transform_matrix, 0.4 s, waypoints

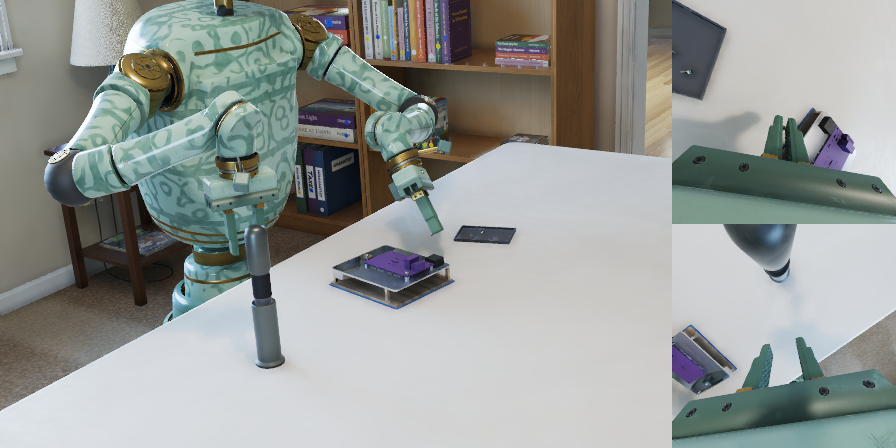R 460 -373 923, -1 0 -100, -50 -87 0, 33. L 557 43 830, 56 -12 -82, 33 -88 35, 6. Base. Camera 1507 -1424 1476, -59 73 -34, 79 61 -8
right matrix: 0.866 -0.499 -0.006 0.460 -0.499 -0.866 0.003 -0.373 -0.007 0.001 -1.000 0.923; gripper: 0.033
left matrix: 0.762 0.329 0.558 0.557 0.467 -0.876 -0.122 0.043 0.448 0.354 -0.821 0.830; gripper: 0.006
base: 0.000 0.000 0.000

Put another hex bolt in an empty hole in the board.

right matrix: 0.866 -0.499 -0.006 0.460 -0.499 -0.866 0.003 -0.373 -0.006 0.000 -1.000 0.923
left matrix: 0.578 -0.016 0.816 0.529 0.190 -0.970 -0.153 -0.036 0.794 0.244 -0.558 0.847; gripper: 0.004
